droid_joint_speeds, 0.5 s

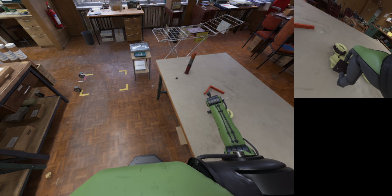R joints 6 40 83 -91 99, 420 -543 799, 9 -6 -99, -20 -98 4, 24, tips 16 20 107, 17 73 107, 6 45 63, -10 44 56. Torso joints 721. Base. Head -5 54. Camera 123 -7 1467, 59 -5 -81, -9 -100 0

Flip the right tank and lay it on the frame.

[0.06, -0.02, -0.28, 0.12, 0.19, 0.91, 0.000, 0.000, 0.000, 0.000, 0.000, 0.000, 0.000, 0.000, 0.000, 0.000, 0.000, 0.000, 0.000, 0.000, 0.000, 0.000, 0.00, 0.00]
